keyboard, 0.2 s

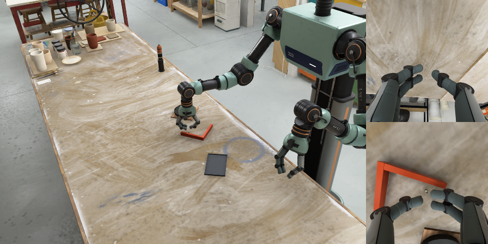R -36 1079 1501, 0 100 0, -100 0 7, 12, tips 0 -15 129, 12 14 131, -12 14 131. L 321 882 930, -27 93 -25, 61 -4 -79, 17, tips 0 18 146, 12 -16 146, -12 -16 146. Base. Camera 1108, -3 57 82, 100 6 0

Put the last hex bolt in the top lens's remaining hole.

R> d3 f3 w1 e12
